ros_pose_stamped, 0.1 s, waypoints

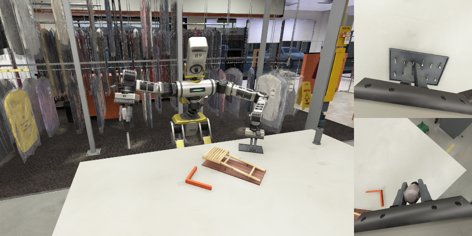R 523 -511 316, 32 -20 -93, -55 -83 -1, 27. L 460 258 21, 0 0 -100, -58 -81 0, 8. Base. Camera 1436 -471 630, -92 22 -34, 24 97 -2
right_pose: {position: {x: 0.5226, y: -0.5115, z: 0.3156}, orientation: {x: 0.939, y: -0.284, z: 0.185, w: 0.051}}
right_gripper: {position: 0.0275}
left_pose: {position: {x: 0.4604, y: 0.2582, z: 0.0208}, orientation: {x: -0.952, y: 0.305, z: -0.001, w: 0.001}}
left_gripper: {position: 0.0084}
base: {forward: 0.0000, left: 0.0000, turn_left: 0.000}

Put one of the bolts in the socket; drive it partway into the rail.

right_pose: {position: {x: 0.5218, y: -0.5120, z: 0.3170}, orientation: {x: 0.939, y: -0.285, z: 0.186, w: 0.051}}
right_gripper: {position: 0.0003}
left_pose: {position: {x: 0.4603, y: 0.2585, z: 0.0216}, orientation: {x: -0.953, y: 0.302, z: 0.001, w: 0.001}}
left_gripper: {position: 0.0092}
base: {forward: 0.0000, left: 0.0000, turn_left: -0.001}
